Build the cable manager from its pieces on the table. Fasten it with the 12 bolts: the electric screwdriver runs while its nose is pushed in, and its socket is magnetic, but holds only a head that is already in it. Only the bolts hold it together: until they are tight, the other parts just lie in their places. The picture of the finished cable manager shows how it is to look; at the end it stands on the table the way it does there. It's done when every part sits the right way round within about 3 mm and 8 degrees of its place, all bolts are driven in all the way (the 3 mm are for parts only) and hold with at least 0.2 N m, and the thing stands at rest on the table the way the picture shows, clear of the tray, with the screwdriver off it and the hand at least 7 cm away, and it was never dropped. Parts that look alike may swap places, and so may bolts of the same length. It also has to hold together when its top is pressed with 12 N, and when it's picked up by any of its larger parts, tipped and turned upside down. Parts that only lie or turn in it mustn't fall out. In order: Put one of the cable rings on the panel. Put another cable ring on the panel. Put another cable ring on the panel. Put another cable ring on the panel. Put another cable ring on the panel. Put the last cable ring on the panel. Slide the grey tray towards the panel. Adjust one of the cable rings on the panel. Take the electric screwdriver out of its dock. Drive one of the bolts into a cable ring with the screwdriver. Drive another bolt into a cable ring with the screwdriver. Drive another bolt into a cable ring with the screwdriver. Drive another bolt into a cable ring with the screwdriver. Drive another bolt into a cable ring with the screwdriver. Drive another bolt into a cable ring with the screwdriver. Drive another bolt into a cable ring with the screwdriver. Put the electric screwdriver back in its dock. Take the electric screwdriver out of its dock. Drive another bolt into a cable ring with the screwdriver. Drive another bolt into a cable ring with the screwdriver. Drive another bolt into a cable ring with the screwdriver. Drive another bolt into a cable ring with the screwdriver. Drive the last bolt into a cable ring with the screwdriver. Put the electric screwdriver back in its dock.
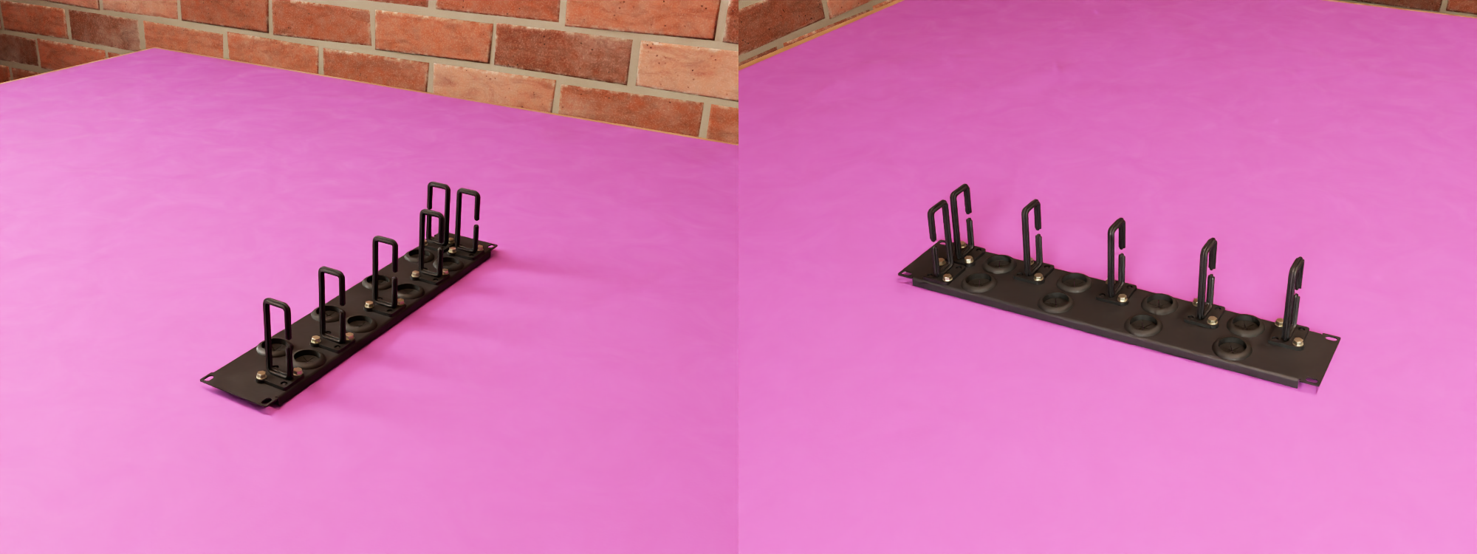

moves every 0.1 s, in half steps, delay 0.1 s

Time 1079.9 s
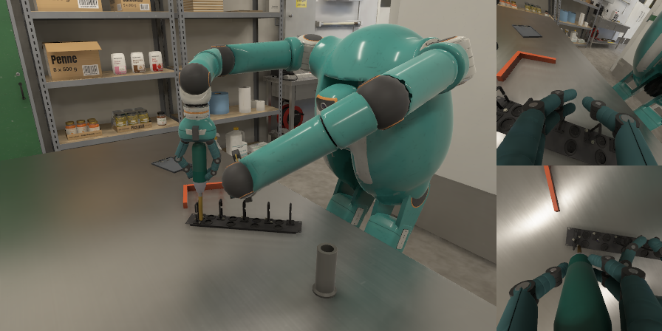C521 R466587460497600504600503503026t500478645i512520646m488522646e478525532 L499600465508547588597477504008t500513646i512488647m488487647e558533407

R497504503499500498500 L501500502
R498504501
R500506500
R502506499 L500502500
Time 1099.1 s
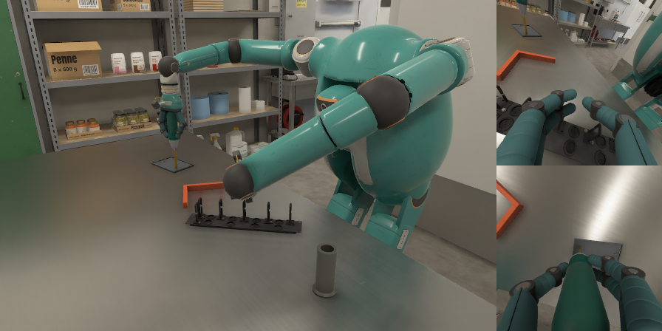C521 R431590563497600498415499553026t500478645i512520646m488521646e487523614 L499600466508547588597477504008t500513646i512488647m488488646e558534406

hold
hold
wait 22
R502502499
R505502496
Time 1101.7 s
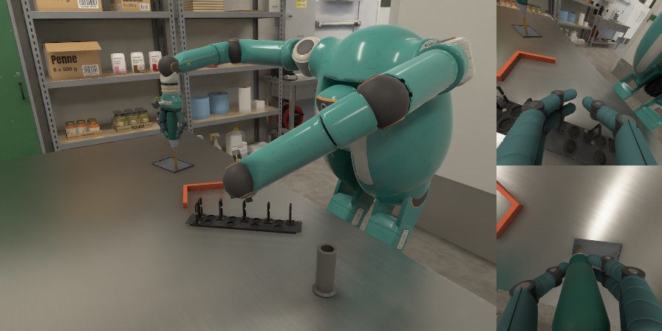C521 R431590563497600498415499553026t500478645i512520646m488521646e487523614 L499600466508547588597477504008t500513646i512488647m488488646e558533406

R508500494
R511500494
R508500494499494498500
R506500495499488498500
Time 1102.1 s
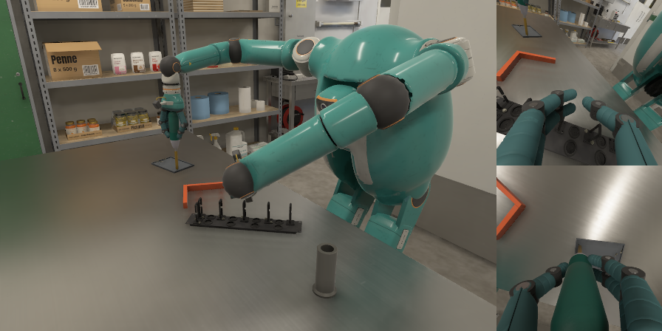C521 R432590562497600498415498553026t500478645i512520646m488521646e488523614 L499600466508547588597477504008t500513646i512488647m488488646e558533406

R503500497500482500500
R503498500500478500500
R500492500499478498500
R500486503499484498500
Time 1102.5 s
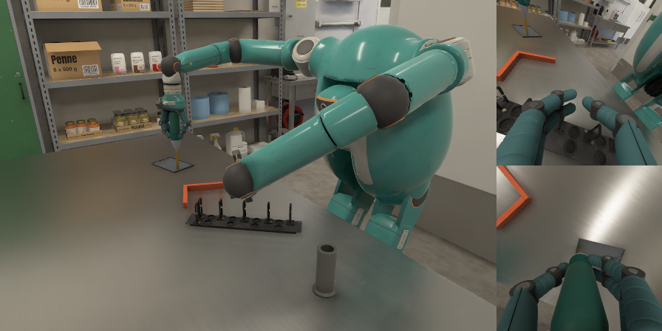C521 R433590561498600498408499539026t500478645i512520646m488521646e488522614 L499600466508547588597477504008t500513646i512488647m488488646e558533406

R499474506
R500468510498508501500
R500468513497526500500
R500476518494540499500
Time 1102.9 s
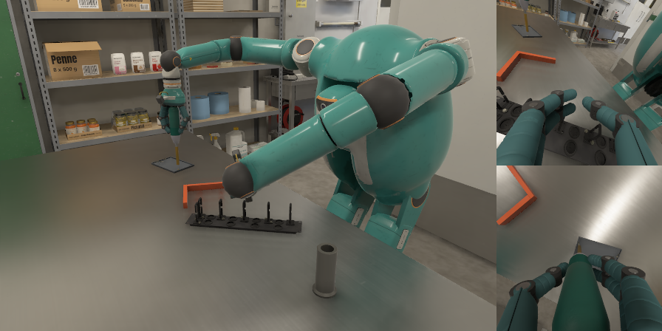C521 R433585563498600497409499541026t500478645i512520646m488521646e489520615 L499600466508547588597477504008t500513646i512488647m488488646e558533406

R498482523493554498500
R499486524490562498500
R498490523490566498500
R498492523492568496500
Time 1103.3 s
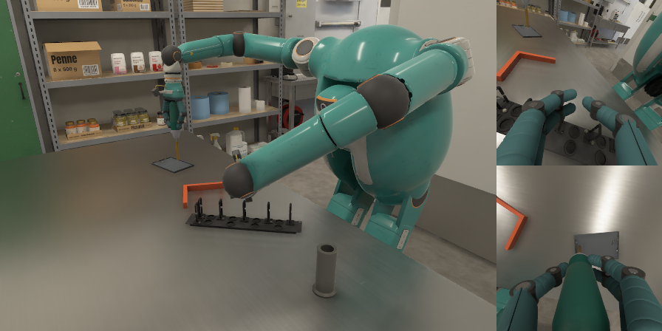C521 R433582567497600492433504574026t500478645i512520646m488521646e492517619 L499600466508547588597477504008t500513646i512488647m488488646e558533406

R497494521491566495500
R498492520488566495500
R498492520489566493500
R500492518489566493500
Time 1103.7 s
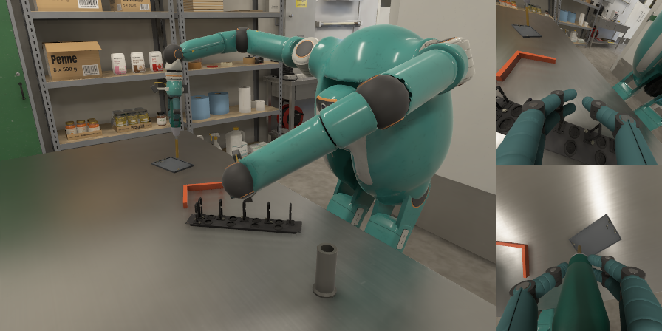C521 R432580572495599486477512596026t500478645i512520646m488521646e495513622 L499600466508547588597477504008t500513646i512488647m488488646e558533406

R500494518488568492500
R501494517487568490500
R501494517487566490500
R503494516485564489500
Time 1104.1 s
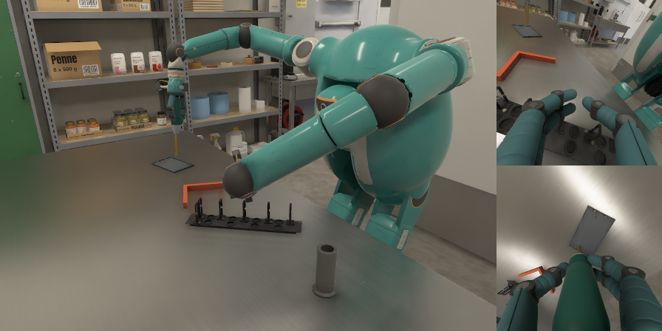C521 R432580575493598480527521594026t500478645i512520646m488521646e499509624 L499600466508547588597477504008t500513646i512488647m488488646e558533406

R504494515487566487500
R501496514486564486500
R503496513484564484500
R504496515484562484500
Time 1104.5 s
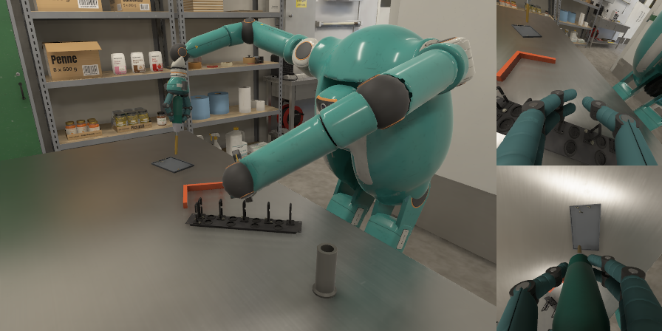C521 R432579578492596473569525568026t500478645i512520646m488521646e502505626 L499600466508547588597477504008t500513646i512488647m488488646e558533406

R506498513484562484500
R506500511483562483500
R506500511482562481500
R506502511481562480500
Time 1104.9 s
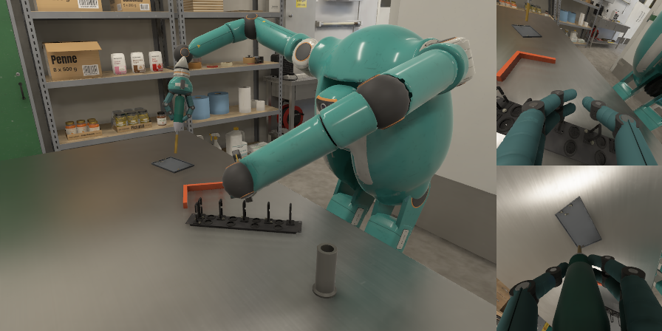C521 R433579581489593466595520526026t500478645i512520646m488521646e505501627 L499600466508547588597477504008t500513646i512488647m488488646e558533406

R508502509481560480500
R509502508479560478500
R509502508478560477500
R510504510478560474500
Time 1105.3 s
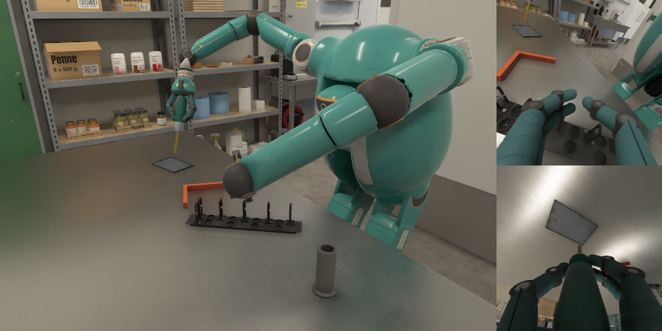C521 R434580582486589457598505479026t500478645i512520646m488521646e508498627 L499600466508547588597477504008t500513646i512488647m488488646e558533406

R510506510477558472500e511494507
R512508508474556472500
R514508507473554473500
R516514510473554470500
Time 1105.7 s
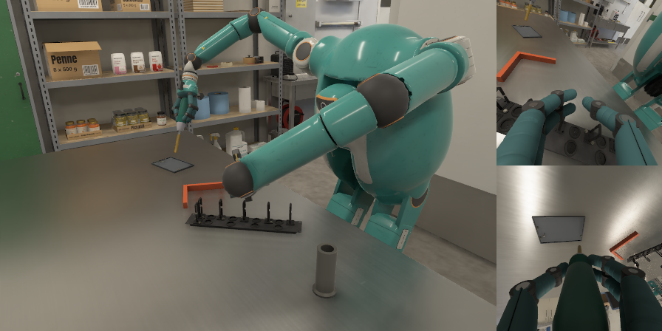C521 R437581584483584448578479441026t500478645i512520646m488521646e510496628 L499600466508547588597477504008t500513646i512488647m488488646e558533407

R515512511472552469500
R516514513470550467500
R517518514469548469500
R517522514468544467500
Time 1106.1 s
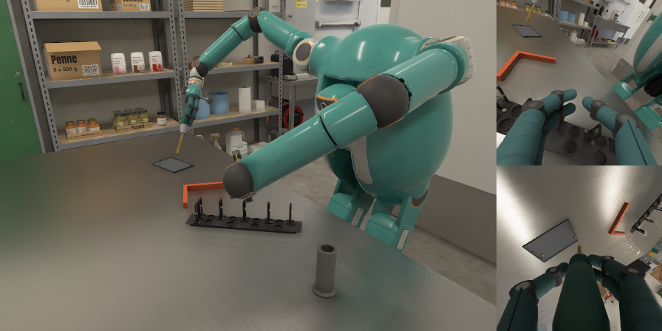C521 R440585586480576438543450425026t500478645i512520646m488521646e511495629 L499600466508547588597477504008t500513646i512488647m488488646e558533407

R517528520465542467500
R516534529460538468500
R519542539457534470500
R518548547456528474500
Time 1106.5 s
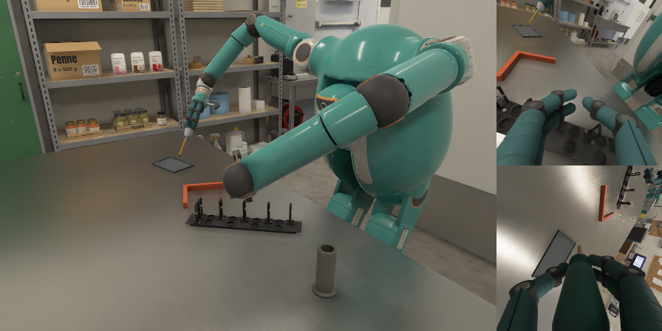C521 R443591591477562425505424435026t500478645i512520646m488521646e509500629 L499600466508547588597477504008t500513646i512488647m488488646e558533407

R517554548461522481500
R512556540469514487500i500481493
R506548526479508494500
R503536513487504497500
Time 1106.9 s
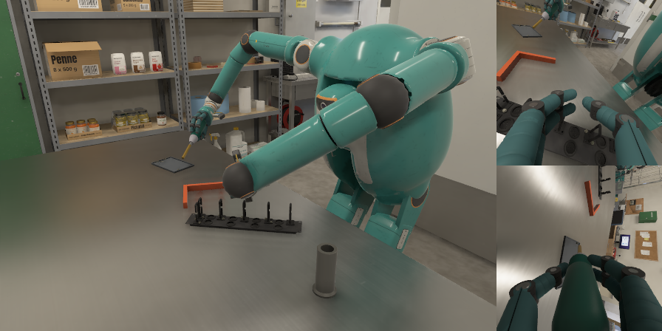C521 R446603600472544414487410458026t500477645i512520646m488521646e505516631 L499600466508547588597477504008t500513646i512488647m488488646e558533407

R501522504
R499512498
R499504498
hold
